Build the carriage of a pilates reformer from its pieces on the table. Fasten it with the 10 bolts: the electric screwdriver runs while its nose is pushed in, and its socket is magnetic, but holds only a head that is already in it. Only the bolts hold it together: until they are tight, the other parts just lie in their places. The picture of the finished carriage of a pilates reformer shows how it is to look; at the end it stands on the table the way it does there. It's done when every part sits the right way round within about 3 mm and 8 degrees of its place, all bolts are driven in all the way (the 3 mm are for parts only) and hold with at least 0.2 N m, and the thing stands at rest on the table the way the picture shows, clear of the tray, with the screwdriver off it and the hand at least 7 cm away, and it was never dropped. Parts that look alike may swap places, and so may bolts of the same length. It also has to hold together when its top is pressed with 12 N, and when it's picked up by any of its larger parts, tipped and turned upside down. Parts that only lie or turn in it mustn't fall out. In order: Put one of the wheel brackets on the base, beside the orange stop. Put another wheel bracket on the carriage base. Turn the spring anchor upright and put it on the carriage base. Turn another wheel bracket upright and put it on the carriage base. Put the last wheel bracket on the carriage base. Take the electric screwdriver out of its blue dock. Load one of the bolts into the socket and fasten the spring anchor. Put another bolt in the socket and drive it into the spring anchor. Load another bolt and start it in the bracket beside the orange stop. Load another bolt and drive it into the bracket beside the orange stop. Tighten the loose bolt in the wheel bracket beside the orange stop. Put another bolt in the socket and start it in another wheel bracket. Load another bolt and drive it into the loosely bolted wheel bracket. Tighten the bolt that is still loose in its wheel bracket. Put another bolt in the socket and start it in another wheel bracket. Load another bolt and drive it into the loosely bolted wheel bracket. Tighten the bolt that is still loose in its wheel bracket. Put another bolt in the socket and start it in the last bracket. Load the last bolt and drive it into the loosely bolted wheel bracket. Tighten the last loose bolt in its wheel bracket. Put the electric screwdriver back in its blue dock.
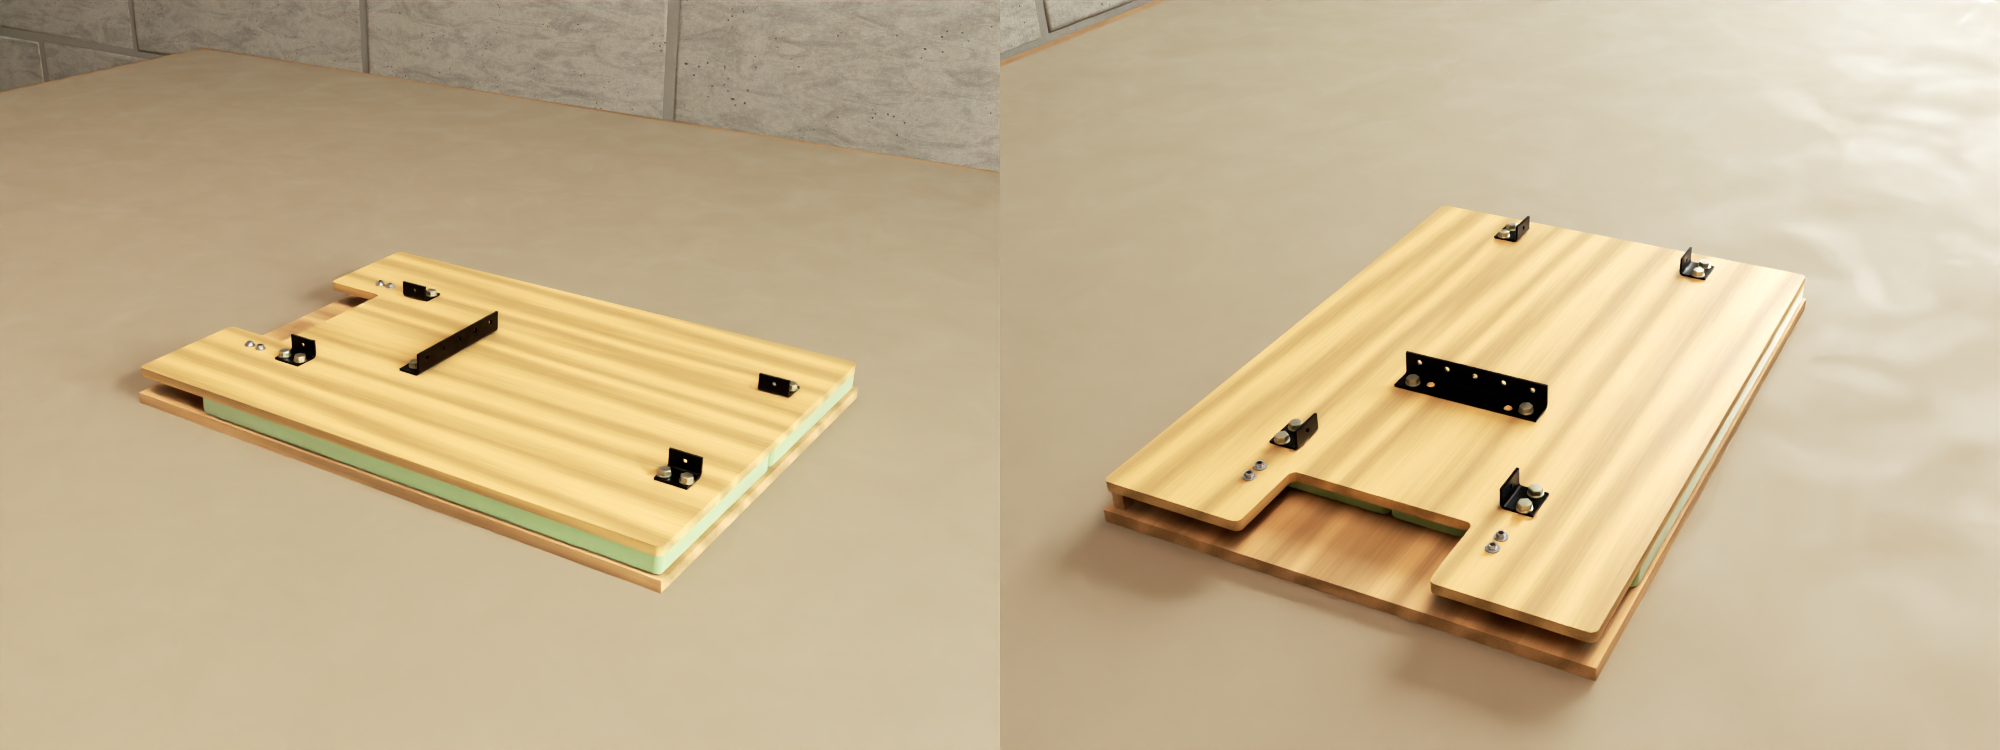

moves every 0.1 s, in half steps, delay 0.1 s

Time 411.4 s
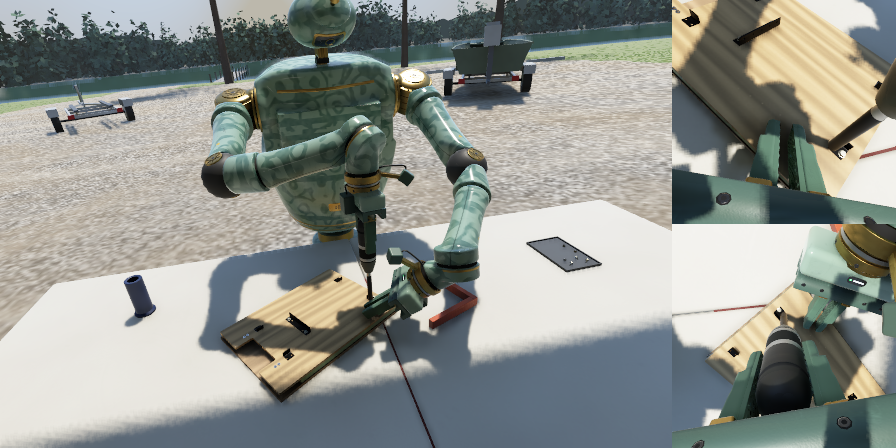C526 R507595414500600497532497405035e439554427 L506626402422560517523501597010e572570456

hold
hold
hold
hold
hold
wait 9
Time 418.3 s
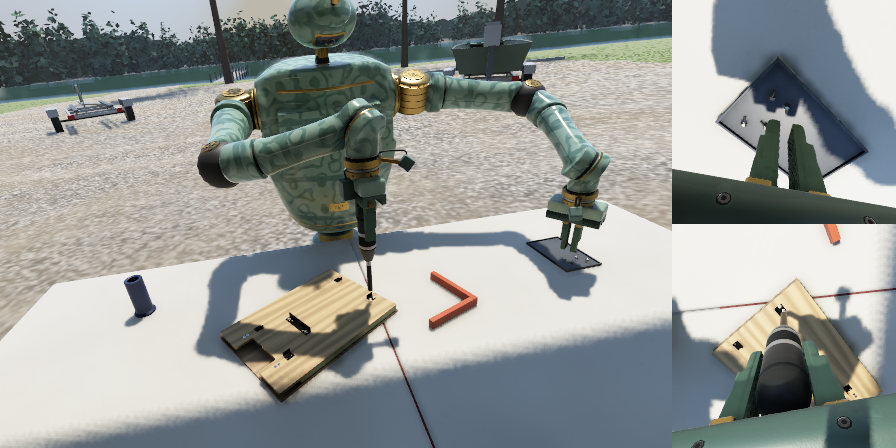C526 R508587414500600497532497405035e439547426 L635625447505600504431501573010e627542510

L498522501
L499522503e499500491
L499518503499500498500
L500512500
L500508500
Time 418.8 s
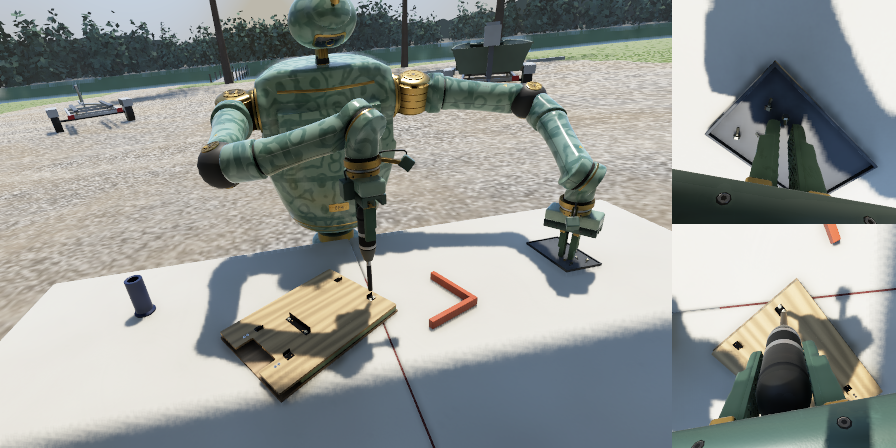C526 R508587414500600497532497405035e439548426 L635631447506600504431501573010e627543509

hold
L500500500
hold
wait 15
L499500503500500500497
hold
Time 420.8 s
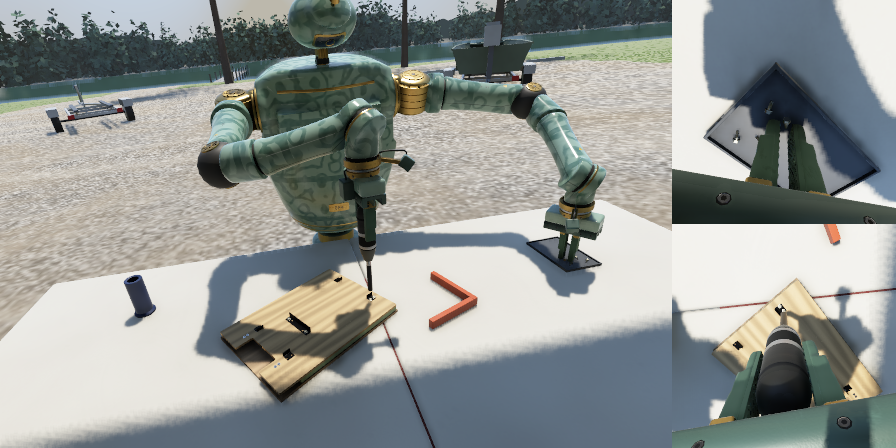C526 R508587414500600497532497405035e439548426 L635632447506600504431501573010e627544508

hold
hold
L500500500500500500497
hold
hold
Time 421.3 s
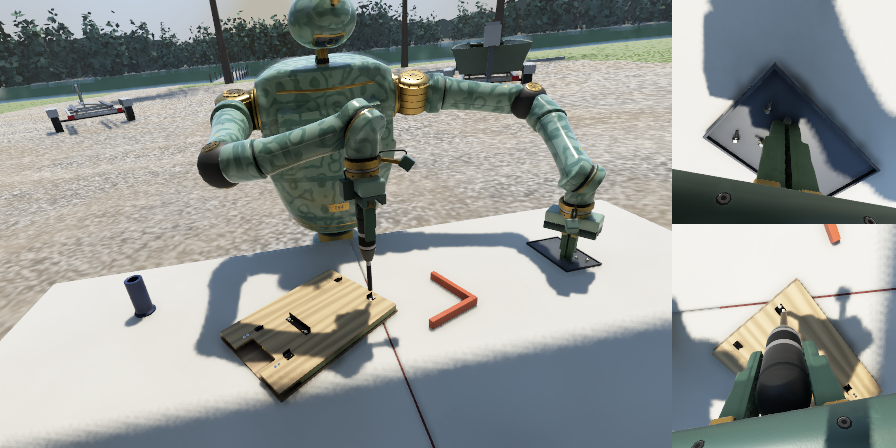C526 R507587414500600497532497405035e439548426 L635632447506600504431501573002e627544508

hold
hold
L500500500500500500508
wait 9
L499500503
hold
hold
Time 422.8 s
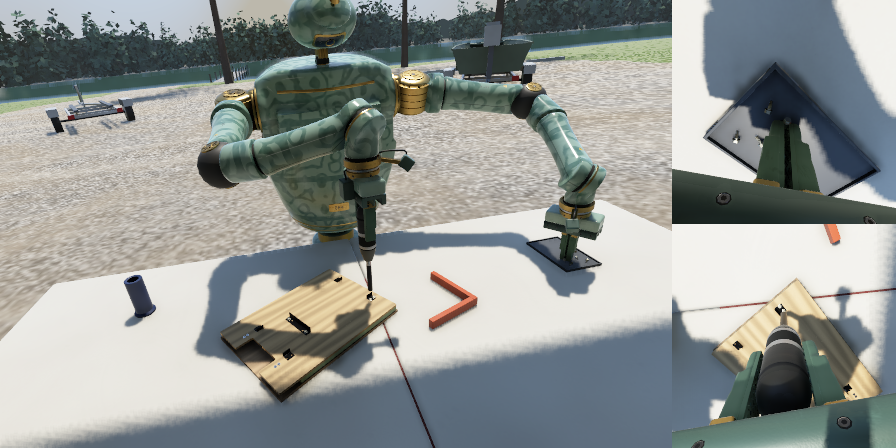C526 R508587414500600497532497405035e439548426 L635632447506600504431501573003e627544508

hold
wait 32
L500496500500500500490
L500492500
L497482499
L493472500498502501500
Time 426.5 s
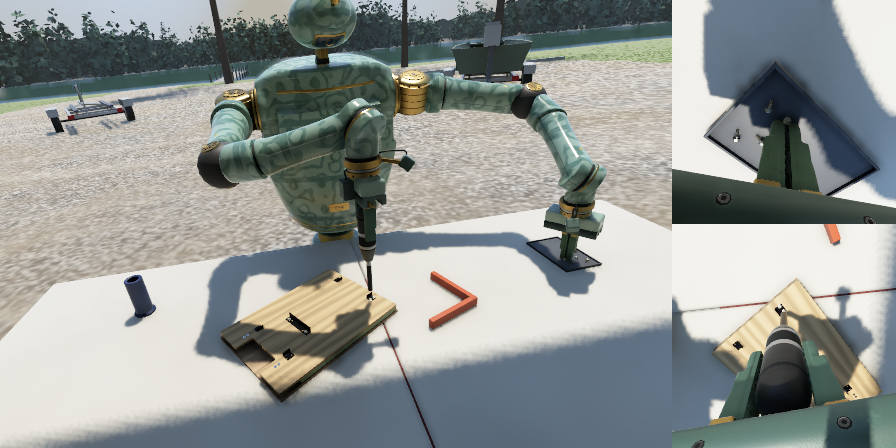C526 R508587414500600497532497405035e439548426 L635632447506600504431501573002e627544508

L480470498496504505500
L461474498494506509500
L441480496489510513500
L421490494485516518500
L407496493483518522500
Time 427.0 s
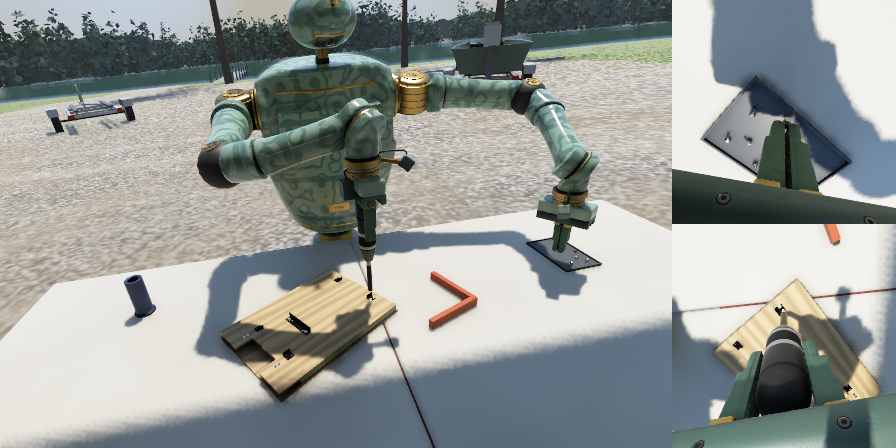C526 R508587414500600497532497405035e439548426 L627625446500600498435501576002e628541513

L399498491482518525500
L396500490483518526500
L397498492483518526500
L398498494483518526500
L395500496484520528500
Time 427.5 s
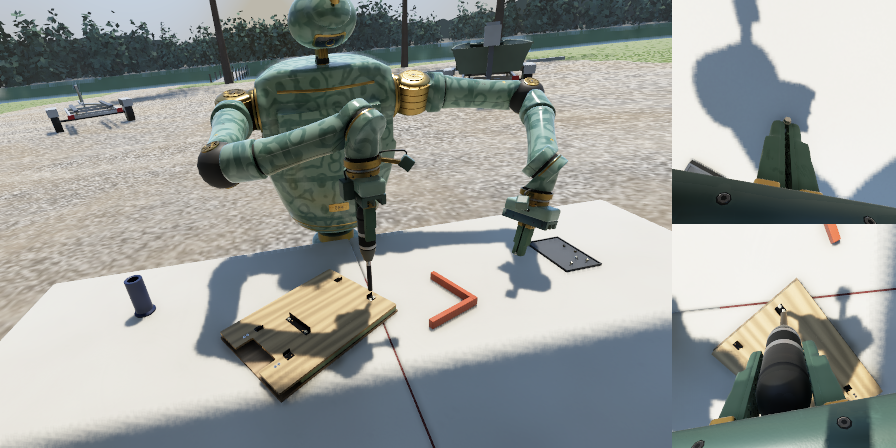C526 R508587414500600497532497405035e439548426 L600625444477596485449501586002e628542515

R499496503 L397498497486520527500
R499494505500502500500 L397498499487518529500
R496490516500506500500 L397498499487518529500
R494486532500512500500 L398498498489520528500e494518471
R491482550500520500500 L397498499490520530500
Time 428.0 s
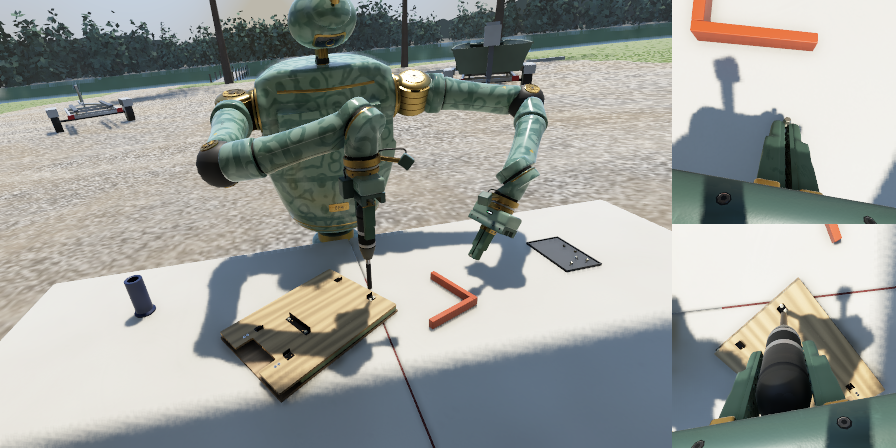C526 R507587415500600497530497405035e439547425 L572624443451585480464501593002e627546512

R489476567500528500500e485470495 L396496498493518530500
R486472577502532499500 L397496499493518530500
R484472582503532501500 L400496500493518530500
R489476574503530501500 L401494499494518529500
R500482561501524502500 L403492498494518529500
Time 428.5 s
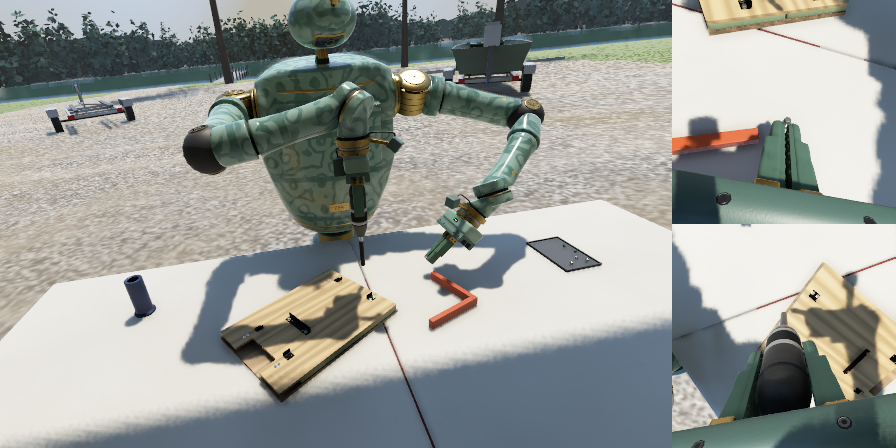C526 R504581433500600497505497400035e435538424 L544624443427566485481501598002e623554502

R508490544501516502500 L401492502495518531500
R516498526502510499500 L402494503497518530500
R516502511e518508503 L406494503498518527500
R514502503500502500500 L417496501498516524500
L437496501500510519500
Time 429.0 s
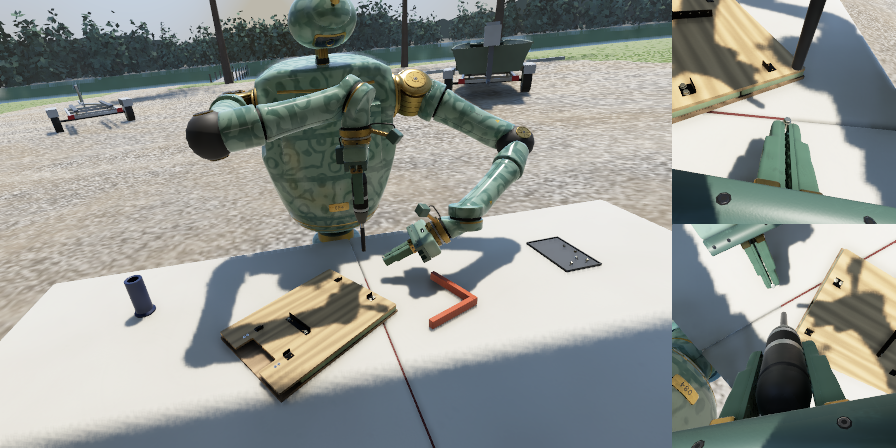C526 R507580443499600498491498400035e439533424 L518622443410543498499501600002e613569492

R503498501 L459496502501506513500
L479496501500504507500
hold
L498500501
hold
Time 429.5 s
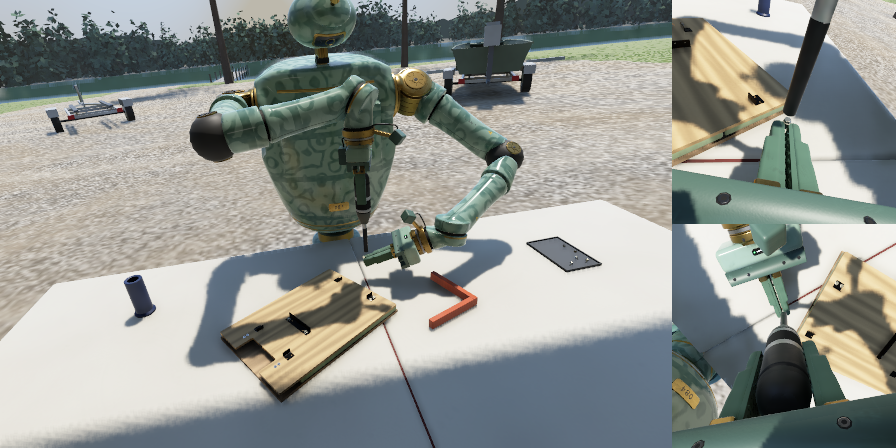C526 R508580443499600497491497400035e440533424 L508621443406533504505501600002e607576488

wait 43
R499498503
R498502501
R497506502
R493510504
R493510504
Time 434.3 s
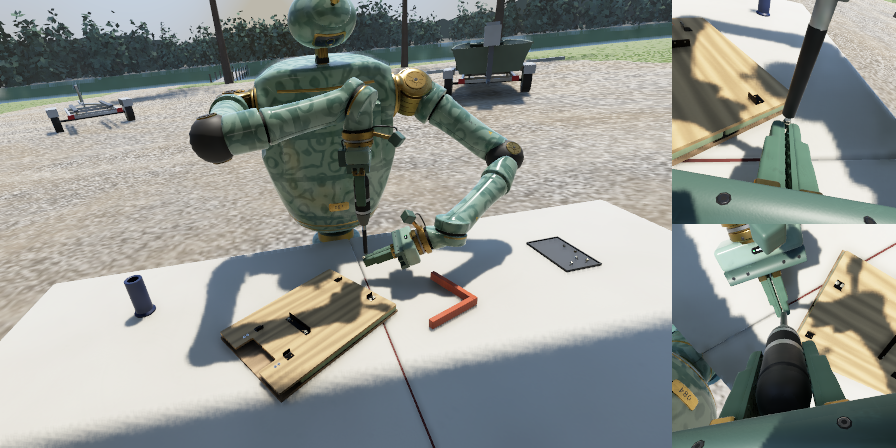C526 R507581443499600497491497400035e440534424 L508621443406533504505501600002e607576488

R495506503500502500500
R497502502 L499498503
R498502501
L500498500
L500498500
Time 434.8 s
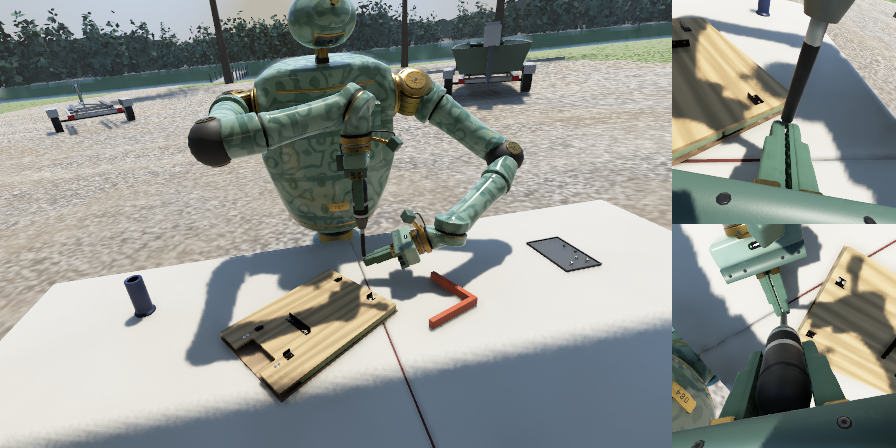C526 R506583444499600497490497401035e438536424 L508621443406533504505501600002e607576488

R499498503
R499500505
hold
R498498501
hold
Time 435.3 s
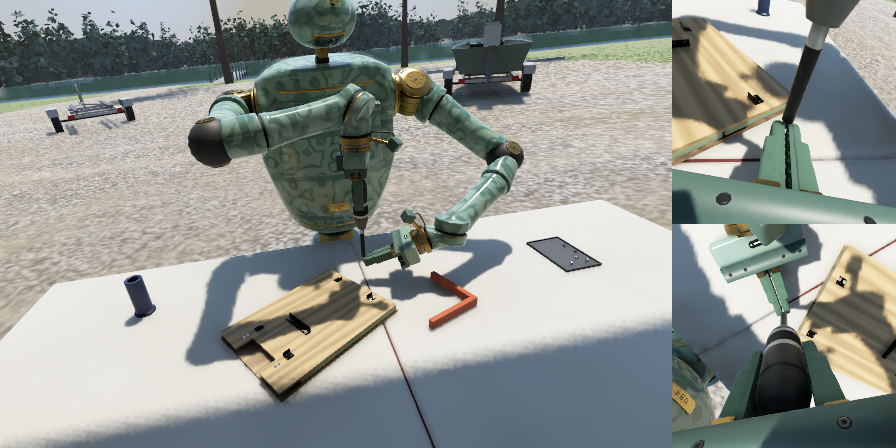C526 R506584444499600497490497401035e438536424 L508621443406533504505501600002e607576488

R499498498
R499498498500502500500
R502498499500510500500
R503498501500514500500
R502498503499510498500
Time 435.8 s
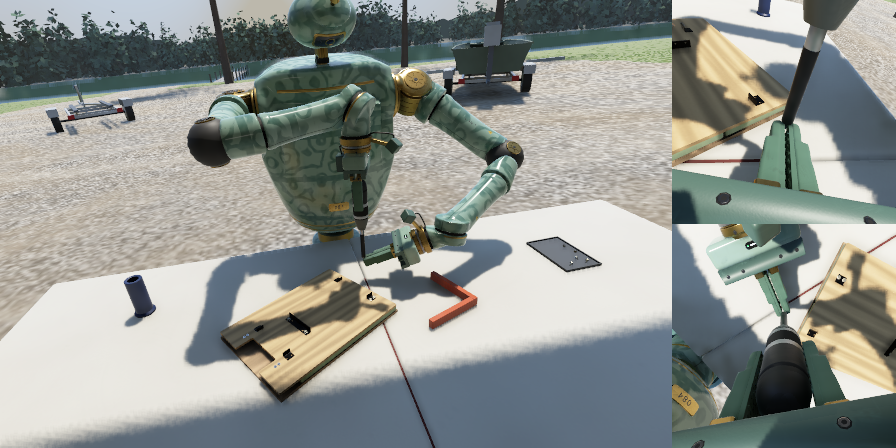C526 R506584444499600498486498401035e438536424 L508621443406533504505501600002e607575488

R500498504499500498500
R499498503499482498500
R498498501500472500500
R498500501500480500500e500518500
R498500501500496500500
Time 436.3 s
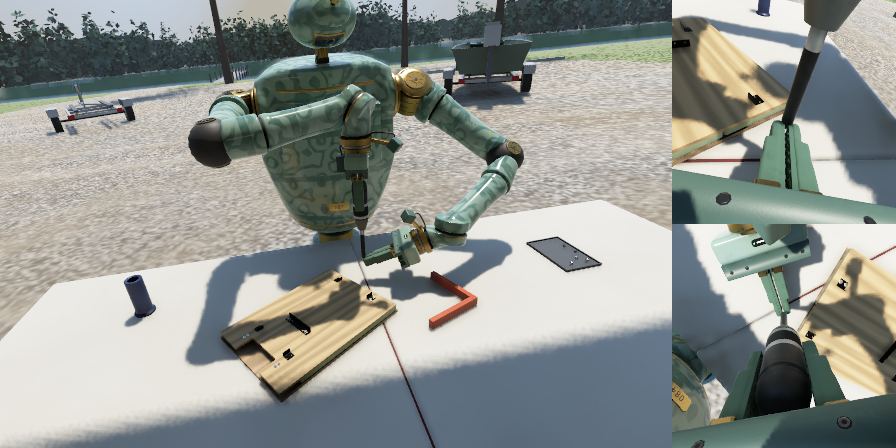C526 R506584444499600497496497400035e438536424 L508621443406533504505501600002e607575488

R499498503500508500500
R501498502500514500500
hold
hold
hold
